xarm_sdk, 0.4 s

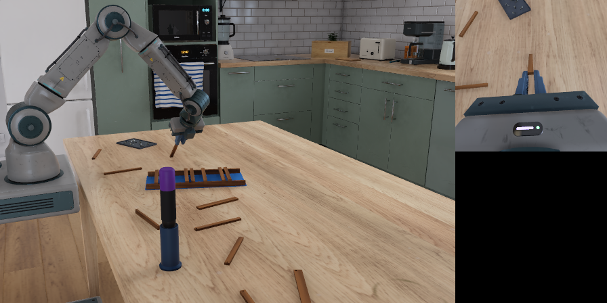R 556 131 87, -5 69 -73, 100 7 0, 11. Base. Camera 53 -1487 513, 38 89 -27, 92 -39 0
arm.set_servo_cartesian([555.8, 130.5, 86.9, -179.9, -43.5, 93.8])
arm.set_gripper_position(88)
base.move(0.0, 0.0, 0.0)

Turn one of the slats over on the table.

arm.set_servo_cartesian([558.2, 109.9, 58.2, -180.2, -25.6, 94.1])
arm.set_gripper_position(80)
